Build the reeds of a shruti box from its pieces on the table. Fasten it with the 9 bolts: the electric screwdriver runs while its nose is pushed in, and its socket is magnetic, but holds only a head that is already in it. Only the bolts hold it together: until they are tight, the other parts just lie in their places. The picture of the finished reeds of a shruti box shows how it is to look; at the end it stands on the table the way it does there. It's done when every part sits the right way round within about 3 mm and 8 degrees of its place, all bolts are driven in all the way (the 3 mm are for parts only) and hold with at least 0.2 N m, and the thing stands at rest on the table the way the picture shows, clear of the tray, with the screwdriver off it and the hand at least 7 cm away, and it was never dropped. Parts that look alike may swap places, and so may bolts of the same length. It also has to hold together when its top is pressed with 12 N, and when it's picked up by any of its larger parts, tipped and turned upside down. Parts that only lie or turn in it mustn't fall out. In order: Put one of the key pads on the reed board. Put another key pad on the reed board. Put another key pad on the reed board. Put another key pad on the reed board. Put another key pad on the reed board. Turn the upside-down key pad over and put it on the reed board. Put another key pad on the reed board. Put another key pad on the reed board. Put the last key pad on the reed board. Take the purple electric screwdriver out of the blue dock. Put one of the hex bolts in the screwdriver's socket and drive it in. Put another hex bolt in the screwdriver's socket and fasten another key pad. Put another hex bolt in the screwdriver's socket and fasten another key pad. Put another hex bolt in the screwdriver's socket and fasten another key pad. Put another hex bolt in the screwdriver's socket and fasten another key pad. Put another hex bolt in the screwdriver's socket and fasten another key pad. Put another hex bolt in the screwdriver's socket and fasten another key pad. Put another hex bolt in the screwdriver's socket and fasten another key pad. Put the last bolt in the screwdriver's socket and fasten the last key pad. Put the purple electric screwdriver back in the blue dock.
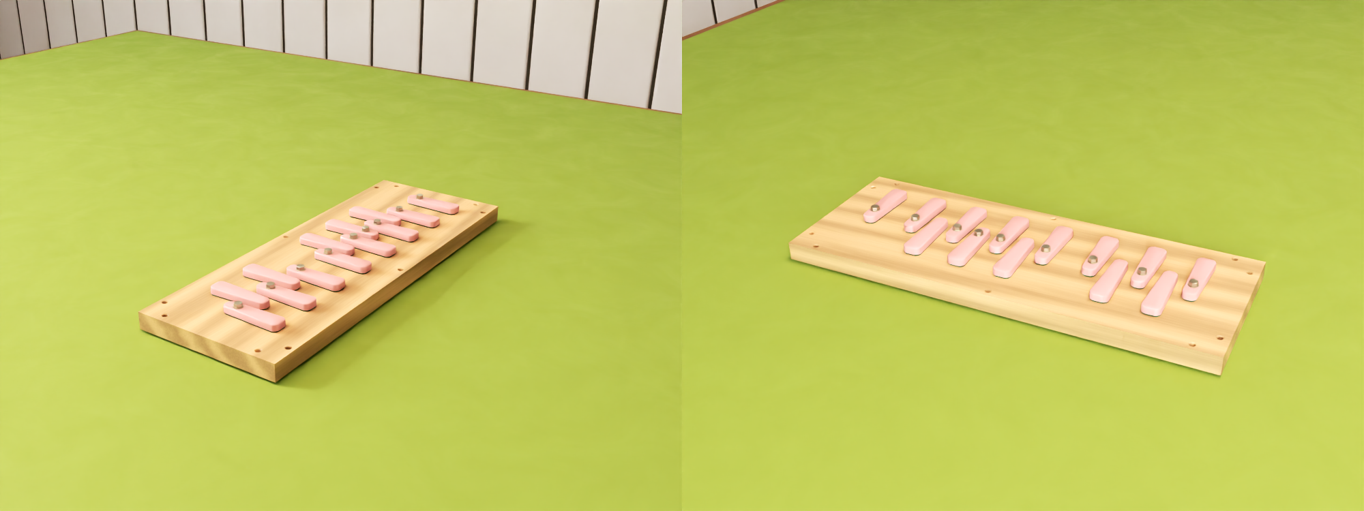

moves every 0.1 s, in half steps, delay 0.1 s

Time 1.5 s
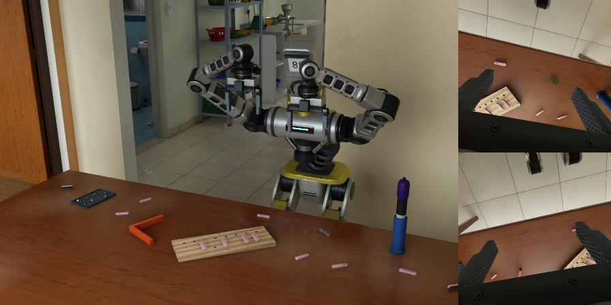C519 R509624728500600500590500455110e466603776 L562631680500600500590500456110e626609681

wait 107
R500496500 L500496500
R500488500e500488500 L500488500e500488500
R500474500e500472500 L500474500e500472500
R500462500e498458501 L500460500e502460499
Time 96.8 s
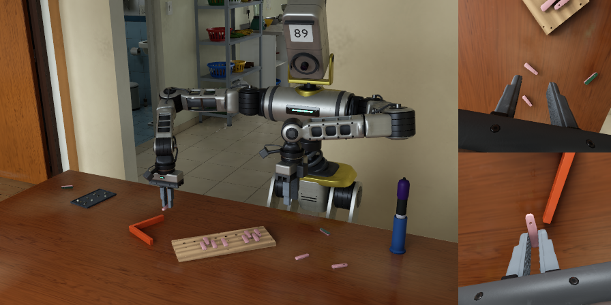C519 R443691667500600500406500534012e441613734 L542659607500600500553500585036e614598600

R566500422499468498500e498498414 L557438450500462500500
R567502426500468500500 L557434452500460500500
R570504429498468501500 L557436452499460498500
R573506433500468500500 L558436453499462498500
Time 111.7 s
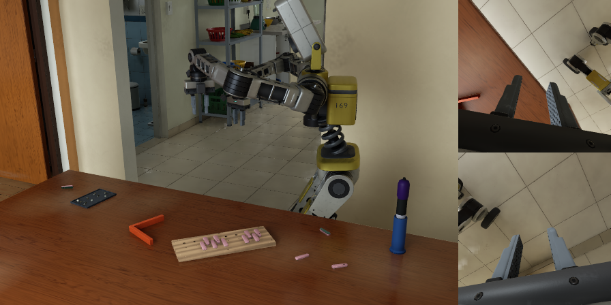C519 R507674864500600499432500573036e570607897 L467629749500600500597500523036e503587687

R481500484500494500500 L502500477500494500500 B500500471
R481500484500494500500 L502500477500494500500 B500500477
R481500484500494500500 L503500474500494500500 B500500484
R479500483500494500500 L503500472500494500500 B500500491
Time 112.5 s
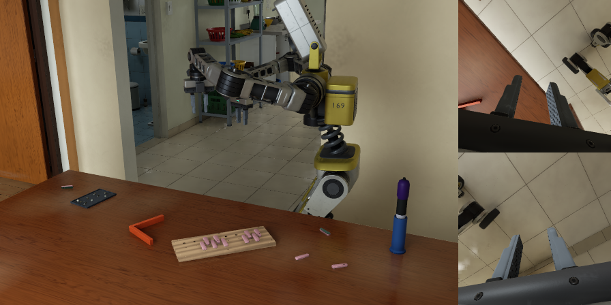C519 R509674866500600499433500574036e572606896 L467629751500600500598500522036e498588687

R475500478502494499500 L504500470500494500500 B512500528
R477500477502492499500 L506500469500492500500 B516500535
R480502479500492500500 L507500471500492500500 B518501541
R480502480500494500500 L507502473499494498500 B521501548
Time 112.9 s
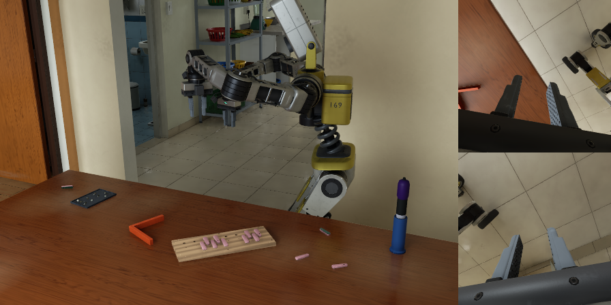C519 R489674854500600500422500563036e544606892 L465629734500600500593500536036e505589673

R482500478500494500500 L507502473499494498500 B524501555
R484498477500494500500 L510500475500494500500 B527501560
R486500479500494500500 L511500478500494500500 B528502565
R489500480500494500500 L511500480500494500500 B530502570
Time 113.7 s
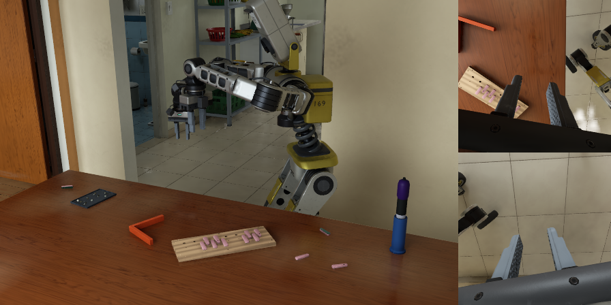C519 R440675806501600500403501524036e479606865 L469629688500600500569500572036e527591648

R497500490 L509500494500498500500 B537503584
R498500492498498501500 L507500496500498500500 B537503586
R500500494 L505500497500498500500 B537503586
B537503585
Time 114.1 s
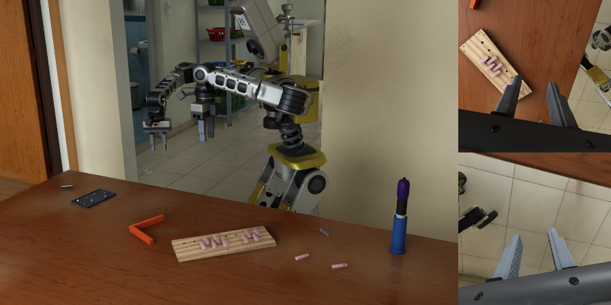C519 R420674768501600500400501497036e442607835 L479629662500600500548500588036e546592639

R501500502501500502500 B536502583
R499500504 L496500501 B535502581
R500500506 L494500502 B534502578
R500500508500502500500 L492500502500502500500 B533503575
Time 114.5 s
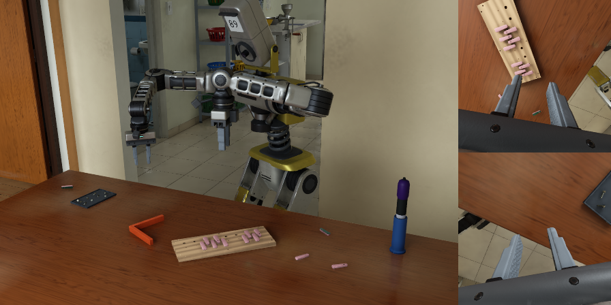C519 R410674728500600500404500472036e415606799 L494629641500600500524500597036e564592635

R498500509500504500500e500492508 L490500501500504500500 B531502571
R497500513 L488500501500504500500 B529502567
R494498516500504500500 L485500504500504500500 B527501562
R493500519500504500500 L482500503500504500500 B524501556
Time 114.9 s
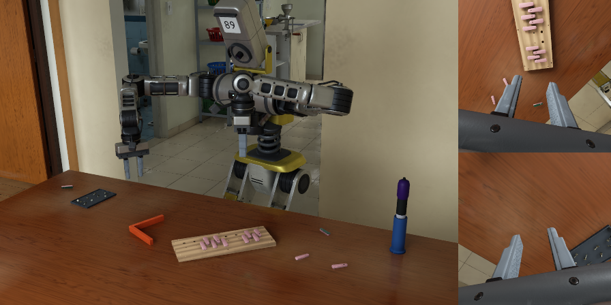C519 R409674695500600500411500454036e399605765 L508629625500600500505500600036e578591634

R490500517500504500500 L480500501500504500500 B521501549
R489500522500506500500 L478500502500506500500 B519501543
R487500522500506500500 L476500502500506500500 B516501537
R485500523500506500500 L473500501500506500500 B513500530
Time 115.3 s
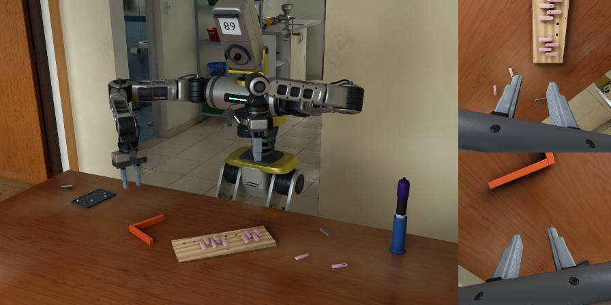C519 R410674674500600500417500444036e392606742 L518629617500600500493500600036e586590634

R486498524500506500500 L473498501500506500500 B509500522
R484498527500508500500 L471498500500506500500 B506500514
R483500527500508500500 L469500500500508500500
R484500525500506500500 L471500500500508500500
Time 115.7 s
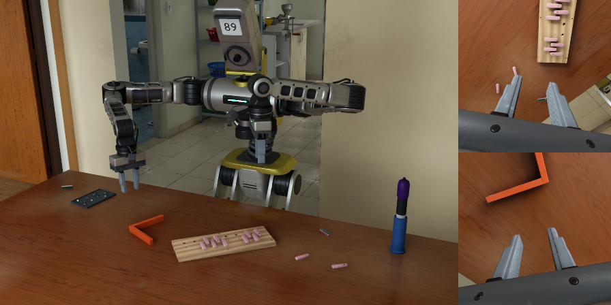C519 R410674668500600500418500442036e388606735 L518629613500600500490500600036e586589634

R487500522500506500500 L476500502500506500500
R493500514 L486500502
hold
L499500498
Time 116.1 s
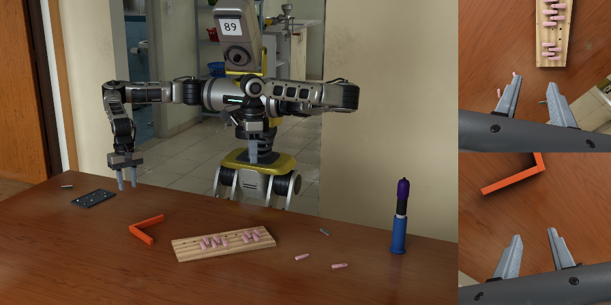C519 R407674672500600500416500446036e387606740 L513629613500600501495499600036e581589632

hold
hold
R498500501 L498500501
hold
hold
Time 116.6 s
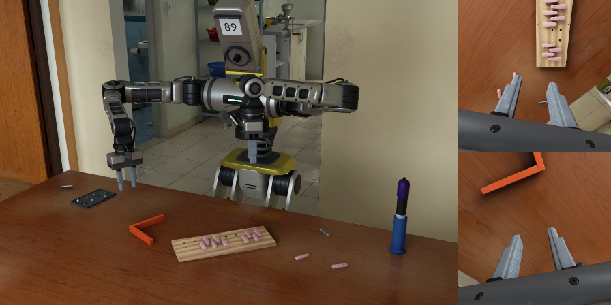C519 R407674672500600500416500446036e387606740 L513629613500600501495499600036e581589632

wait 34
L502500499
L511508501500504500500
L524520504500510500500
L545538507500518500500
L565554510500524500500
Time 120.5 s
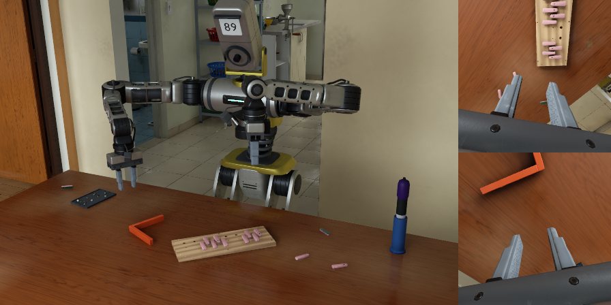C519 R407674672500600500416500446036e387606740 L515631613500600501498499600036e584590633

L576564515500528500500
L578568521500530500500
L575568524500532500500
L573570524500532500500
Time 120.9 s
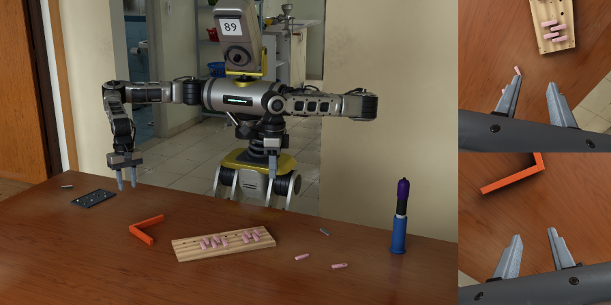C519 R407674672500600500416501446036e387606740 L530644616500600500518500598036e599598638

L569568527502532499500
L568568531502532499500
L564566537500532500500
L562568539500530500500
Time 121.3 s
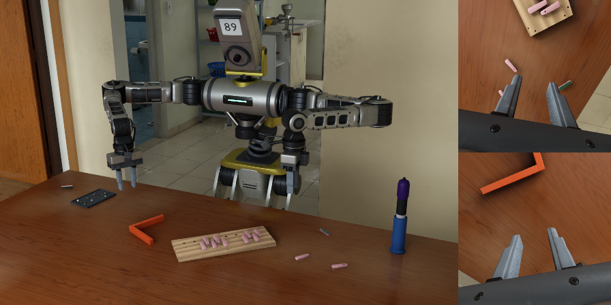C519 R407674672500600500416501446036e387606740 L545659622500600501541500591036e613605648

L559568542500532500500
L558572547500534500500
L556572547500534500500
L553572550499534498500
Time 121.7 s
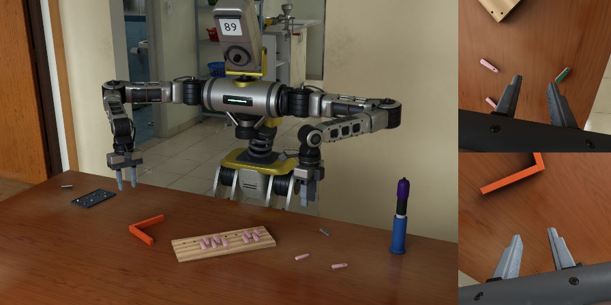C519 R407674672500600500416501446036e387606740 L558674631500600500561500579036e623609661

L547572552499532498500
L541568551500532500500e521504546
L530554542500526500500
L520536530500518500500
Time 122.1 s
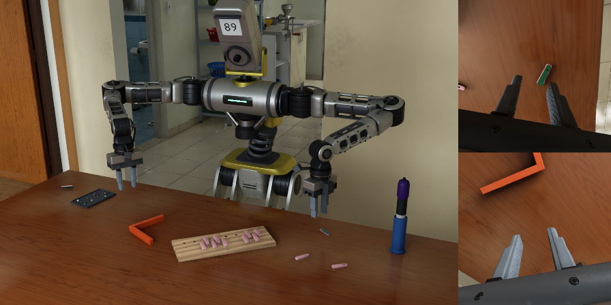C519 R407674672500600500416500446036e387606740 L569689641500600500579500562036e629610673

L510518514
hold
hold
L500500500
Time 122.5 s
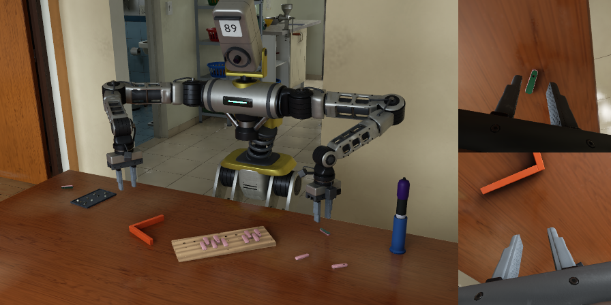C519 R407674672500600500416500446036e387607740 L571694645500600500584500555036e630610675

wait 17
L500502500500502500497
L500512500500504500500
L501526502500506500497
L501536502502506499500
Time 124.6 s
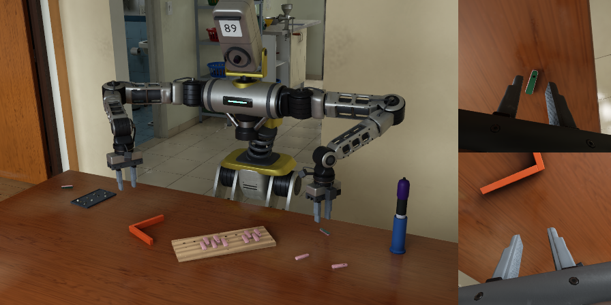C519 R407674672500600500416500446036e387607740 L571695645500600500584500554033e630610675

L498540501500506500500
L498534501
L500522500
L502510499
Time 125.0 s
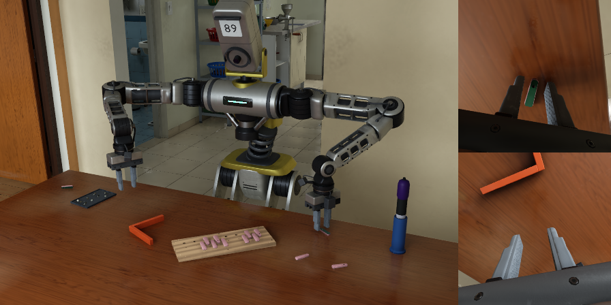C519 R407674672500600500416500446036e387607740 L571703645500600500586500551030e628611670

L500504500
hold
L498500501500500500497
hold
hold
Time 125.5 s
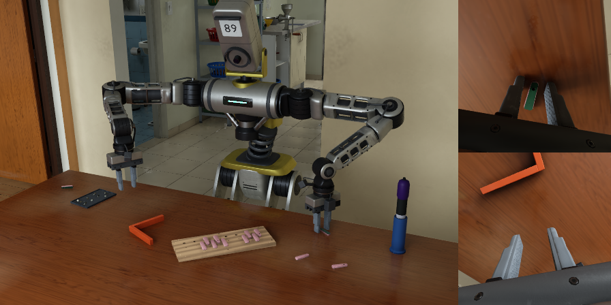C519 R407674672500600500416500446036e387607740 L571704645500600500586500551030e628611670

hold
hold
L502500499500500500497
hold
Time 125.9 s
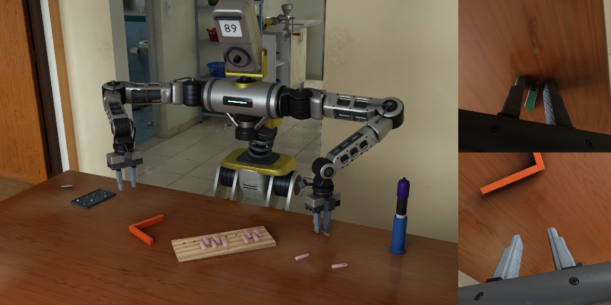C519 R407674672500600500416500446036e387607740 L571704645500600500586500551024e628611669

L500500500500500500497
hold
L500500500500500500497
hold
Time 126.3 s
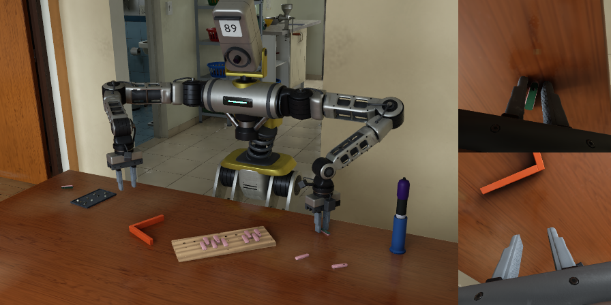C519 R407674672500600500416500446036e387607740 L571704645500600500586500551018e628611669

L500500500500500500497
hold
L500500500500500500497
hold
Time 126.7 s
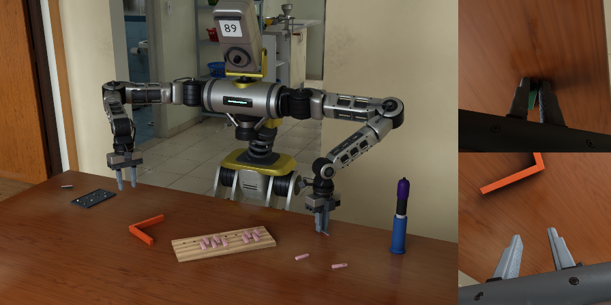C519 R407674672500600500416500446036e387607740 L571704645500600500586500551012e628611669

L500500500500500500497
hold
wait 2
L500500500500500500497
hold
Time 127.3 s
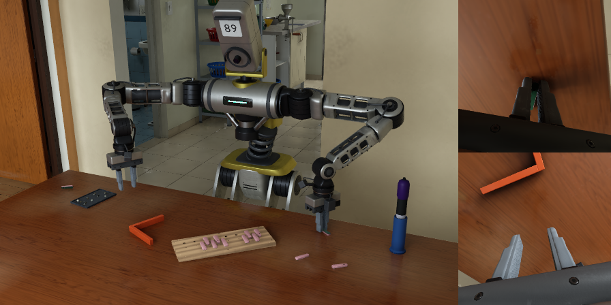C519 R407674672500600500416500446036e387607740 L571704645500600500586500551011e628611669

hold
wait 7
R508500498499498496500 L500496500
R521500492495496491500 L500490500
R539500483489492480497 L496480499501500502500
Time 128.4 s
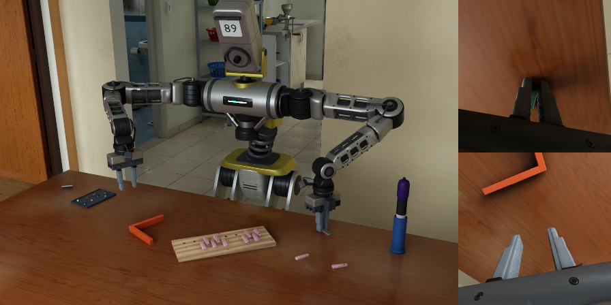C519 R408674672502600500417502445036e387607740 L571704645501600500586500551010e628611670

R561500473481488468500 L487466499503498505500
R578500467474484457497 L471458500507494511500
R590500464471484454500 L440460501514490523500
R592498463467484453497 L414464502519486534500
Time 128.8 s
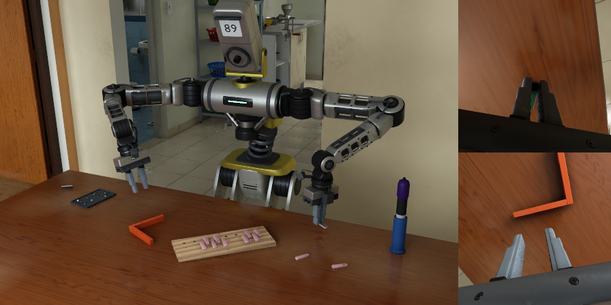C519 R422674666527595486424513436030e387610742 L567696646494600504584503553010e629610672

R590496466465482454500 L397466503523484539500
R585494469465484454500 L389466503528484542500
R582494468463486454500 L387466501530484544500
R579492471461488455500e506548500 L387464501530482544500
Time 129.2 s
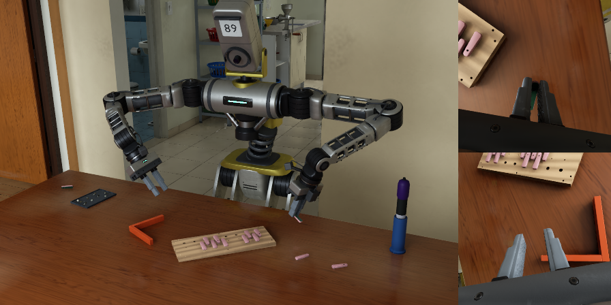C519 R441674659559575470438519424027e387618743 L545689646465592519575515564010e626612665

R576492474459488455500 L387462501532484541500e466508449
R570490475459490455500 L388462501534486541500
R562490477460492457500 L388462501536486540500
R557492483460494457500 L390462500536486540500e453522448
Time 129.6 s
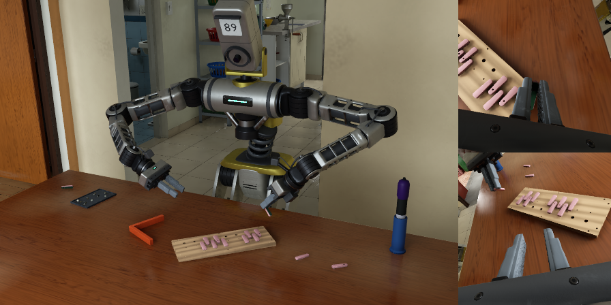C519 R456672653581541459450513415027e390629743 L521681647437570534562519577010e618614654

R552490484458494459500 L392458500536488540500
R542490487464496466500 L394456497538490540500
R529490492475500476500 L394456499539492539500
R516496498486500485500 L396458499539494539500
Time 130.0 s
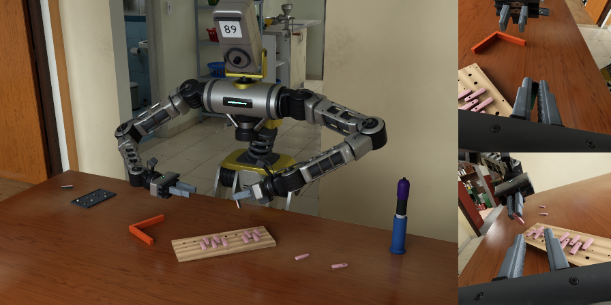C519 R466670650589506455455502411027e397648742 L497672646418538543551512585010e607620644

R506500498492500494500 L401460500537494538500
L415466498532496533500
L440476500523498525500
L465486499514498515500
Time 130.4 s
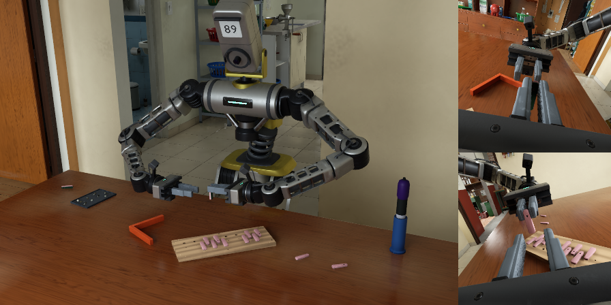C519 R467670649589500454454500411027e400652742 L478664646411505546546502589010e593634638

hold
L496500501
hold
hold
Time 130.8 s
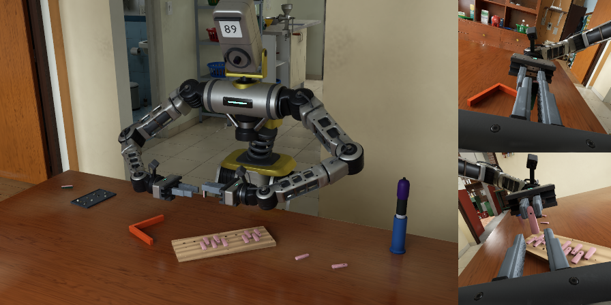C519 R467670650589500455455500411027e400652742 L475663646411500546546500589010e590638638

hold
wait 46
R504500499
R509498495
R518498491
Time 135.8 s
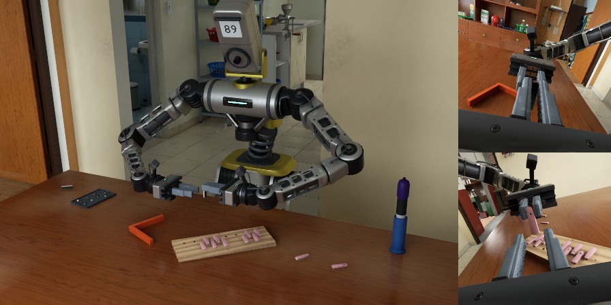C519 R468670649589500454454500411027e400652742 L475663646411500546546500589010e590638638

R525498487
R527498486
R525500487
R520500490
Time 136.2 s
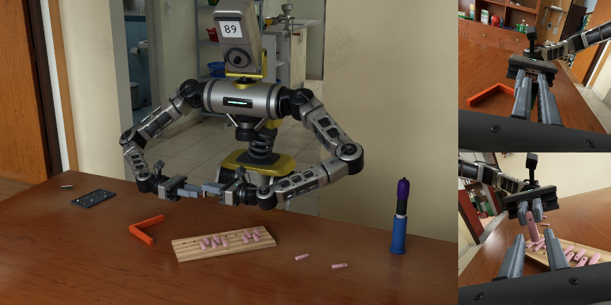C519 R473669647589500455455500411027e402654739 L475663646411500546546500589010e590638638

R512500493
R509500495
hold
hold
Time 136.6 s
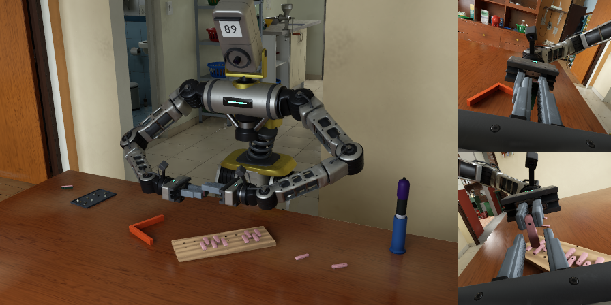C519 R476669645589500455455500411027e403655737 L475663646411500546546500589010e590638638

R498500501500500500497
hold
R500500500500500500497
hold
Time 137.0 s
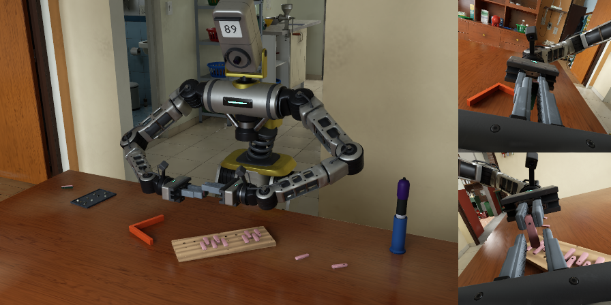C519 R476669645589500455455500411021e403655737 L475663646411500546546500589010e590638638

R500500500500500500497
hold
R500500500500500500497
hold
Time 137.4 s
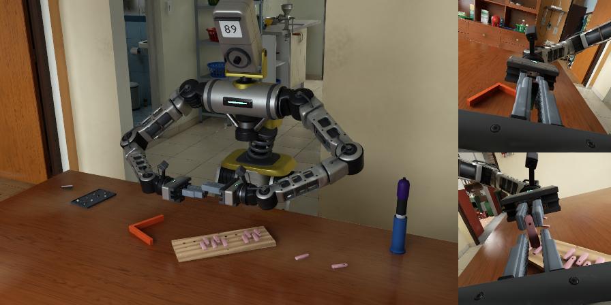C519 R476669645589500455455500411015e403655737 L475663646411500546546500589010e590638638

R500500500500500500497
hold
R500500500500500500497
hold
R500500500500500500497 L500500500502500499500
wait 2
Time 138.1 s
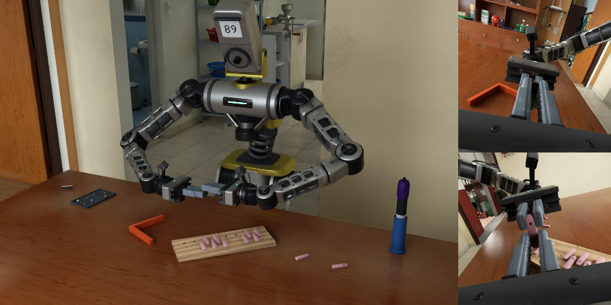C519 R476669645589500455455500411012e403655737 L475663646411500545545500589010e590638638

hold
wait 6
L501500502500500500512
hold
hold
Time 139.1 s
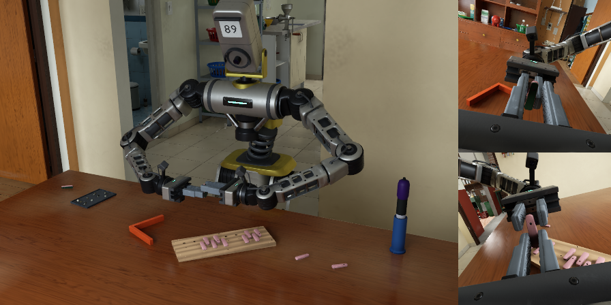C519 R476669645589500455455500411012e403655737 L475663646411500545545500589022e590638638

hold
R498500501 L505500497
R490500503502500499500 L512500493
R485506500507500504500 L523502486499500498500
R485514490518502514500 L537508478502500491500
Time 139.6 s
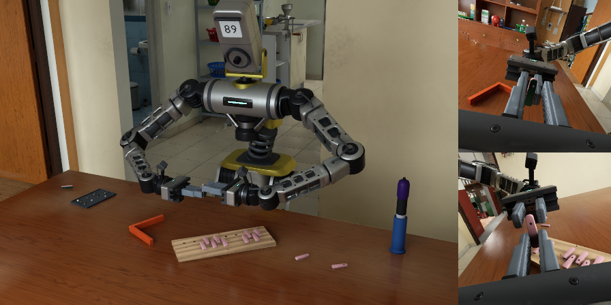C519 R474669646589501455455501411012e403654737 L477663645411500545545500589022e591638639

R489522476531502523500 L552516470503500479514e532456502
R495528464541504528500 L562526463502498462500
R495532458544506534500 L566532460504496451500
R492534456547510537500 L568536459506492445500
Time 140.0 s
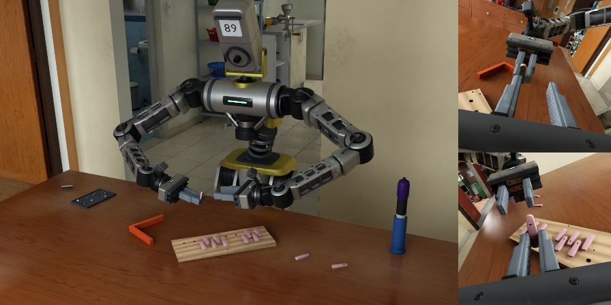C519 R473675640586527456452514414012e399644730 L488667638412517544543489590036e597630639

R489532459547512537500e501394413 L569536457503490443500
R486532462545516538500 L571538454503488441500
R482532465543518538500 L571538454503484441500e511448501
R481532468544520540500 L570538452502482444500
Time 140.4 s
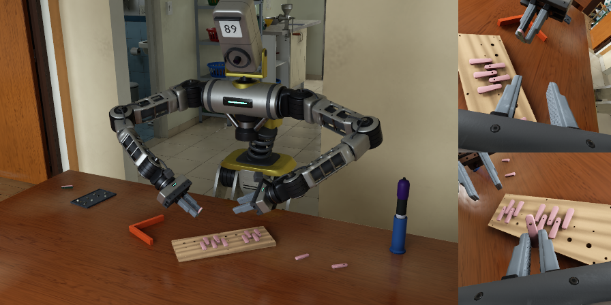C519 R470682632570562464439526426012e399624713 L503675629423551539527471592036e602618640

R480532472542520541500 L572538454500480444500
R478530473540522541500 L572538454498478445500
R477528475536524542500 L572534454494476446500
R477526477534526543500 L575534455492474446500
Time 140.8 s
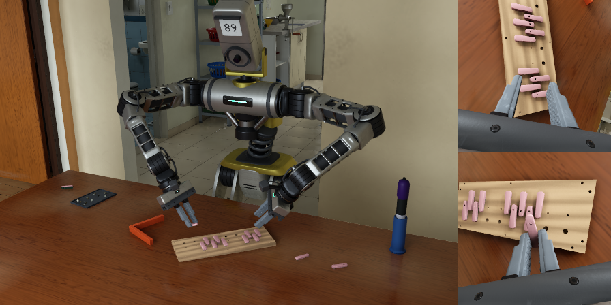C519 R466688626543587478421525445012e412606696 L518683619445579528500467594036e603610640

R478524479532526543500e587490448 L575532455490472449500e498488499
R480522479528526544500e581516455 L574532453488472449500
R481518482522522537500e569532465 L576530453487470450500e492502494
R487512489515516527500e550532478 L572526454486470454500
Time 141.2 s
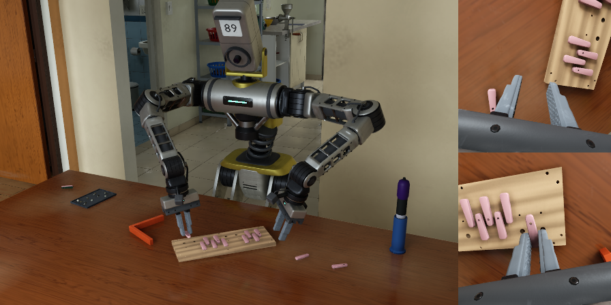C519 R461693621511599494407508465012e430604684 L535689609474596513470480593036e602606640

R493510496510510516500 L567528463487474460500
R499500496504504507500 L546514471488482470500
L527508485491488482500
L511506495
